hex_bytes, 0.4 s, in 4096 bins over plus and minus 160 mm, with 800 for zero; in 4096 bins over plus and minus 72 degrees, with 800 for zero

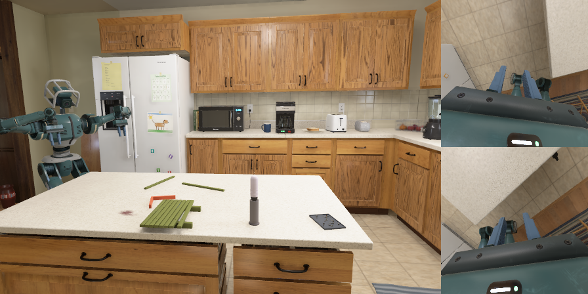R -1111 279 1953, 14 98 -10, -57 0 -82, 36. L -808 278 2390, 14 98 -10, -57 0 -82, 36. Base. Camera 542, 0 16 99, 100 2 0

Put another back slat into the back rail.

800800800800800800ACE800800800800800800AD0853B5C6B8
